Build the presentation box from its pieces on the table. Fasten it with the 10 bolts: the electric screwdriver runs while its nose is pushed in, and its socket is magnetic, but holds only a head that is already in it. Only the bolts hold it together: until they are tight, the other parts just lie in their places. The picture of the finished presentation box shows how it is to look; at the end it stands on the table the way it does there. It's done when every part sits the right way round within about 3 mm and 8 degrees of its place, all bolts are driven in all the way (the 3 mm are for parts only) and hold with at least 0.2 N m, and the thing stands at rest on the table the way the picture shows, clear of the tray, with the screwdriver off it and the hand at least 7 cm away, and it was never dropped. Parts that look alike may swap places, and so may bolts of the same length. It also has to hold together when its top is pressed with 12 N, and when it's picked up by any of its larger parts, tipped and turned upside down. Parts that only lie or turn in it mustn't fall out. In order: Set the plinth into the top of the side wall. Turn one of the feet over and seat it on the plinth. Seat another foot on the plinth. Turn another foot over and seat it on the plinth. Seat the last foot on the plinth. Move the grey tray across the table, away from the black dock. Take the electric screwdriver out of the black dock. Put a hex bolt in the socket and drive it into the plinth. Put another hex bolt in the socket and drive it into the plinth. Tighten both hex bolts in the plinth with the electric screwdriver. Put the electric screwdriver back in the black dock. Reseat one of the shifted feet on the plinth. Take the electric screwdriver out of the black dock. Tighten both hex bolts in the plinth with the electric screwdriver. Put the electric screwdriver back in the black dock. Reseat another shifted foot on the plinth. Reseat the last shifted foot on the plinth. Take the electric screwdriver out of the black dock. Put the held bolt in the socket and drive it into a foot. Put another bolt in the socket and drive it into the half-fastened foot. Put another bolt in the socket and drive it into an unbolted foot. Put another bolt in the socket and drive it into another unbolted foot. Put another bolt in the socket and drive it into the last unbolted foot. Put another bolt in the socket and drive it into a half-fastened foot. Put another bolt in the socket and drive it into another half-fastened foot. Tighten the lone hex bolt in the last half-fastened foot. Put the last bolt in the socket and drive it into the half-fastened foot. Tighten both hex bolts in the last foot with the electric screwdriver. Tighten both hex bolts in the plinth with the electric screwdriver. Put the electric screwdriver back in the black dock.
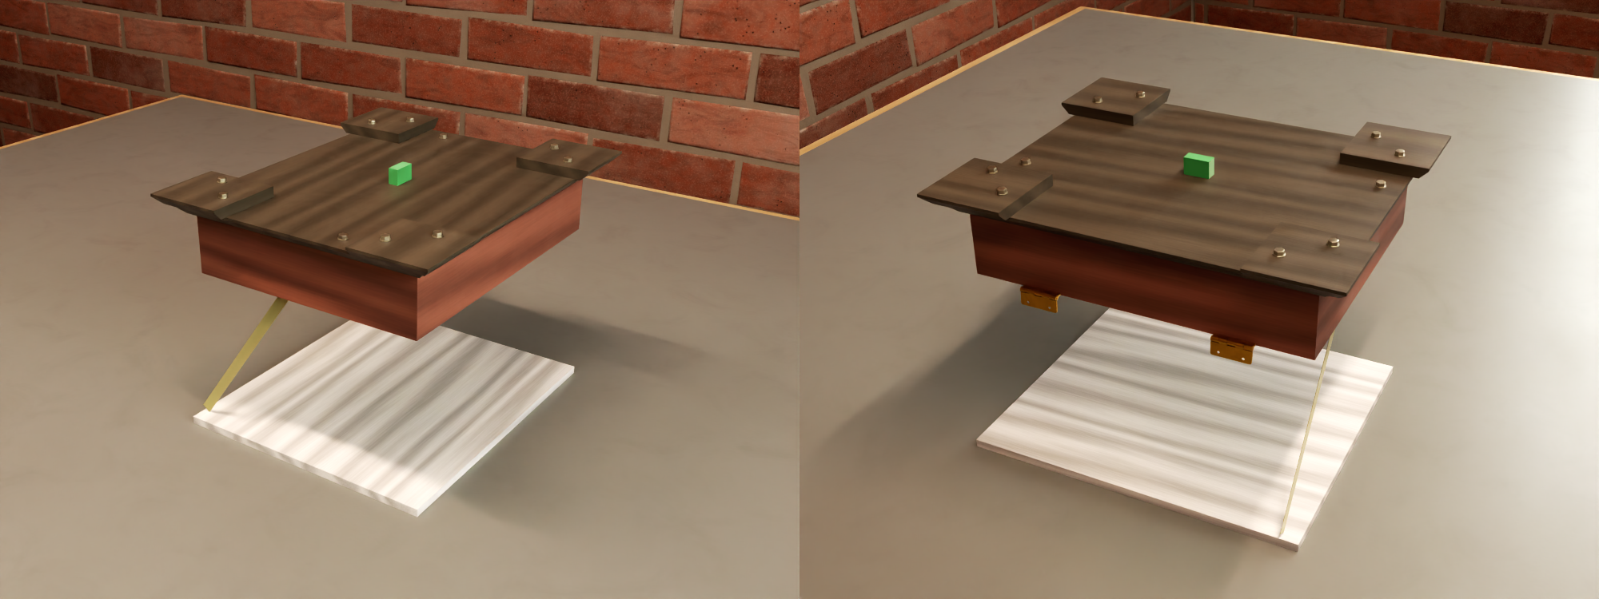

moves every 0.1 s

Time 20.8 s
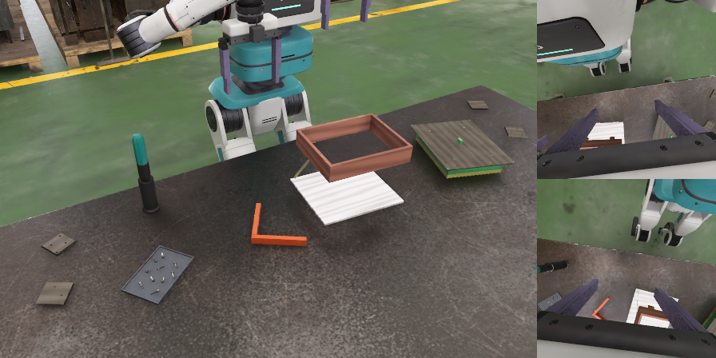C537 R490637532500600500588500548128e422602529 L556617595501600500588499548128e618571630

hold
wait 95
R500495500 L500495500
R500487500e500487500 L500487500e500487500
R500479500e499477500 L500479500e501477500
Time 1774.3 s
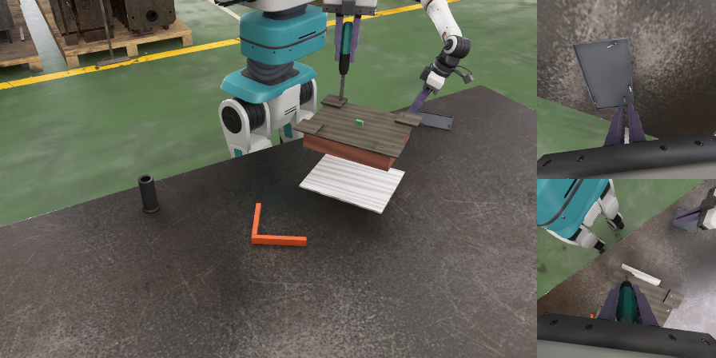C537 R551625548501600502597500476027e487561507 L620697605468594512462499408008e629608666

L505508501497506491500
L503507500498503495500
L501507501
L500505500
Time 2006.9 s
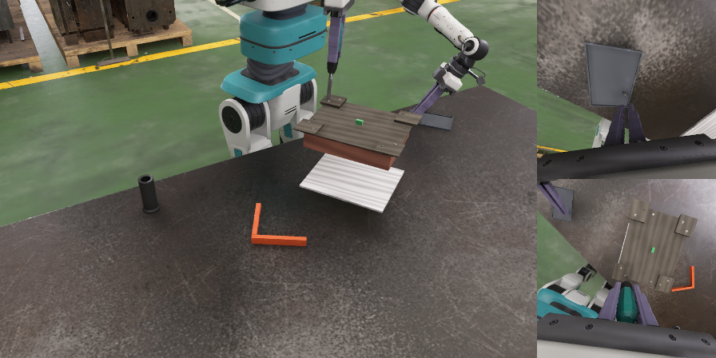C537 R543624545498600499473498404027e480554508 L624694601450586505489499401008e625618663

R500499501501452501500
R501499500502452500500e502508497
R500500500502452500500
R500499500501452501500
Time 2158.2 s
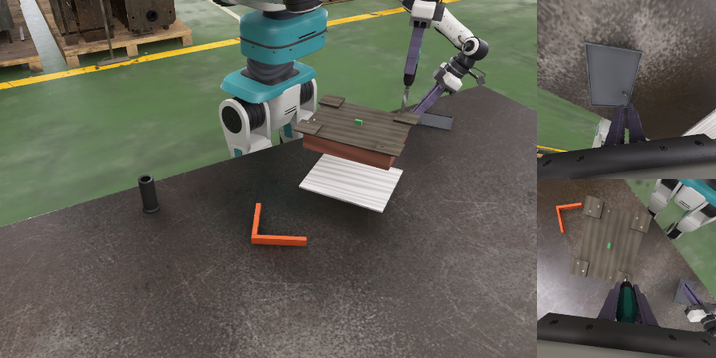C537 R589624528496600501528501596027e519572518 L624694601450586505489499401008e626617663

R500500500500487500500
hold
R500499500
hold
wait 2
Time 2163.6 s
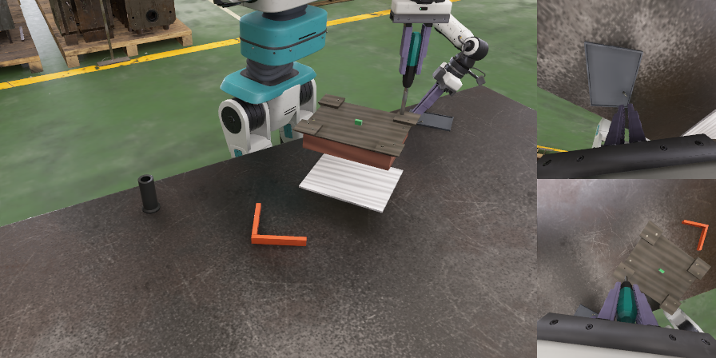C537 R589625527500600495400500508027e515565517 L624694601450586505489499401008e626618663

R498500499501533500500
R499500499501533501500
R499500500500533501500
R500500501499534501500
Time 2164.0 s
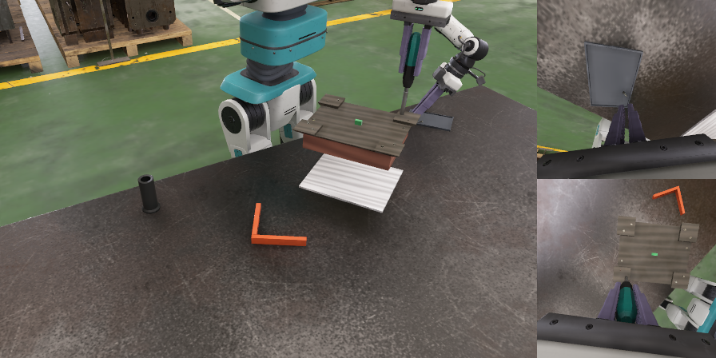C537 R589625527498600497417500556027e516564518 L624694601450586505489499401008e626618663

R500500501500529501500
R500500500500516501500
hold
hold
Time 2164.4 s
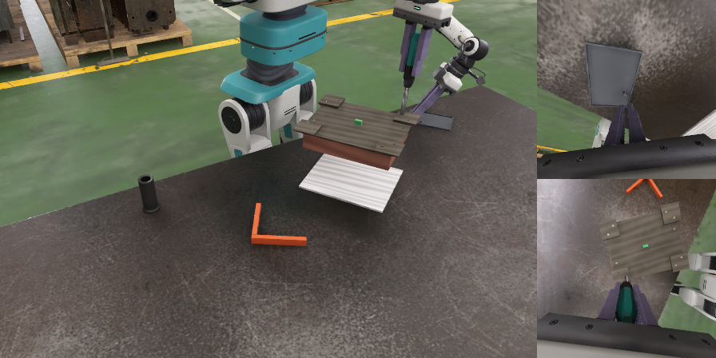C537 R589625528497600497435500576027e517564519 L624694601450586505489499401008e626618663

R499500500500500500500
hold
hold
hold
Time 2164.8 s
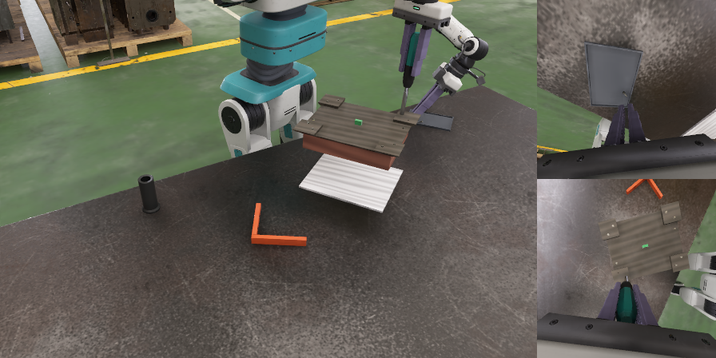C537 R589625528497600497435501576027e516564519 L624694601450586505489499401008e626618663

hold
hold
hold
hold
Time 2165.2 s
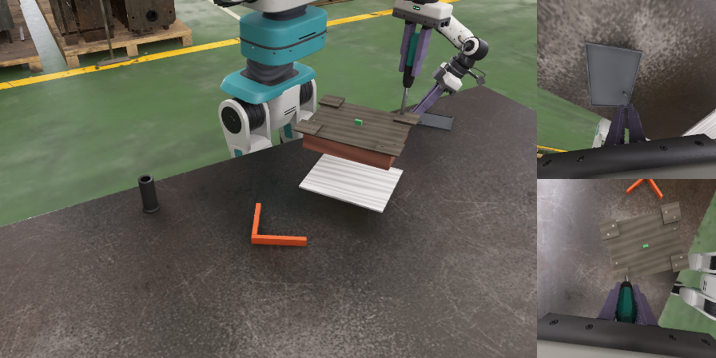C537 R589625528497600497435501576027e517564519 L624694601450586505489499401008e626618663

R500499500
R500498500
R500496500500499500500
R500495501500496500500
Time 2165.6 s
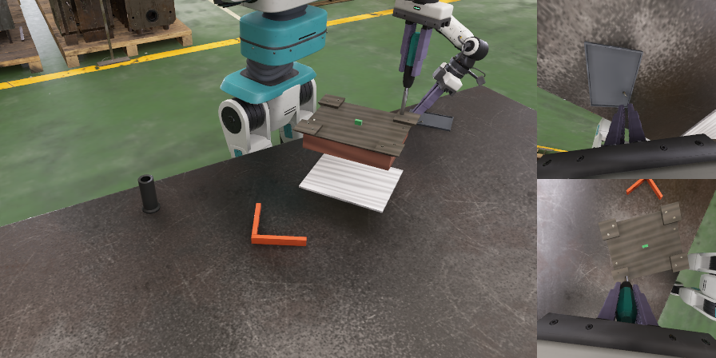C537 R589625528497600497435500576027e517564519 L624694601450586505489499401008e626618663

R499494501500490501500
R500496500501477501500
R501498500502464501500
R500500500502456501500
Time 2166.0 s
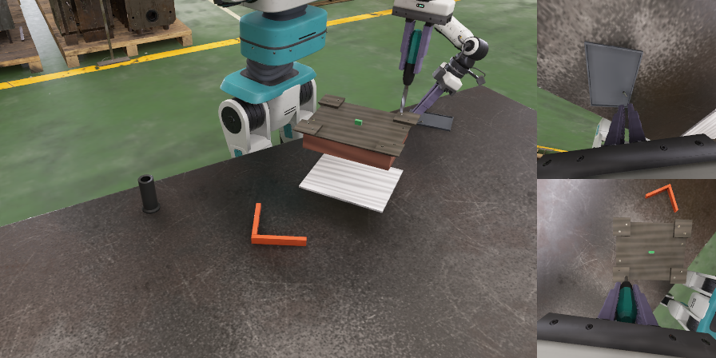C537 R589623528496600497413498550027e517564519 L624694601450586505489499401008e626618663

R500500500502452501500
R500499500502451501500
R500499500502452501500
R500500501502452501500
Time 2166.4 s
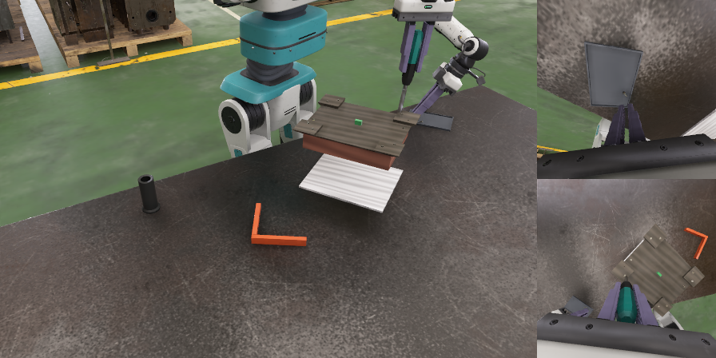C537 R588624527496600498403496478027e518566519 L624694601450586505489499401008e626618663

R499500500502451501500
R500499500502451501500
R500499500502451501500
R500499500502451501500
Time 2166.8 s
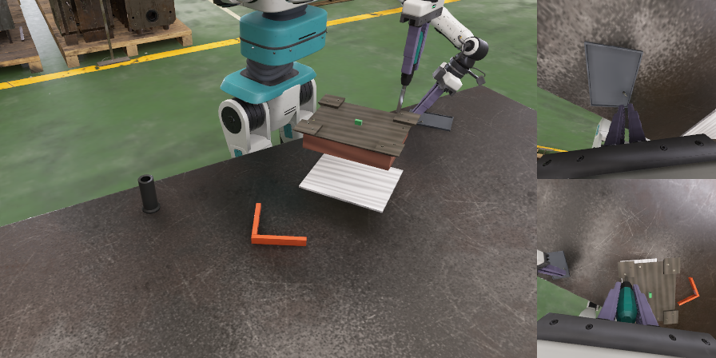C537 R588624527496600498444496417027e518568518 L624694601450586505489499401008e626618663

R500499500502451501500
R500500500502451501500
R500500501502451501500
R500499501502451501500
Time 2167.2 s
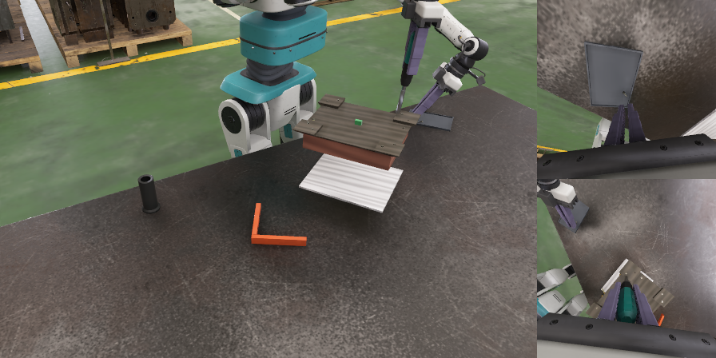C537 R589624527496600498516499401027e518569518 L624694601450586505489499401008e626618663

R500498500503451500500
R500499500503451500500e499499499
R500499500502451501500
R500499500502451501500
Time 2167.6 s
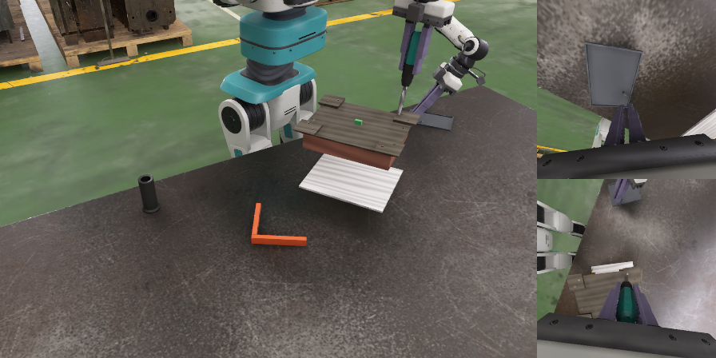C537 R589624527496600499579502439027e518569518 L624694601450586505489499401008e626618663

R500499501502451501500
R499499500502451500500
R499499500502451500500
R500499500502451501500
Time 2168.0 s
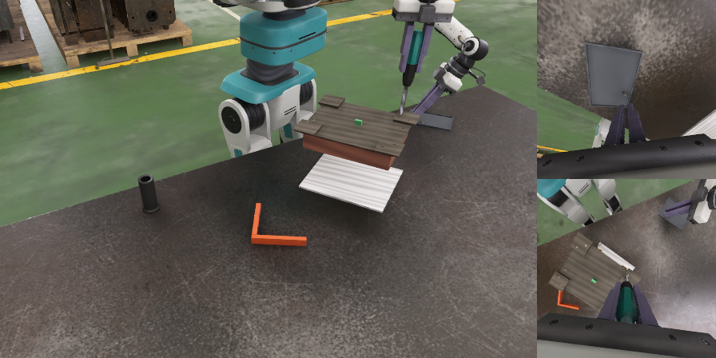C537 R589624527497600499600503509027e518571518 L624694601450586505489499401008e626618663

R500499500502451501500
R500499501502451500500
R500499501502451500500
R500499500502452500500
